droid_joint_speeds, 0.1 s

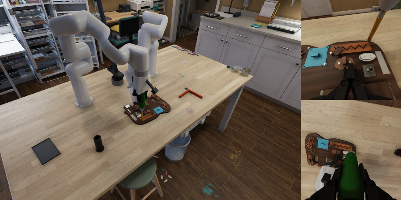R joints 9 1 14 117 0 61 16, 497 -141 220, 1 0 -100, 14 -99 0, 37. L joints 39 24 18 130 -113 41 144, 415 -67 39, 75 -17 -64, -22 -98 0, 0. Camera 1099 -630 826, -57 53 -63, 66 75 2

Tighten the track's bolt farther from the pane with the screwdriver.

[0.00, 0.00, 0.00, 0.00, 0.00, 0.00, 0.00, 0.99, 0.00, 0.00, 0.00, 0.00, 0.00, 0.00, 0.00, 1.00]
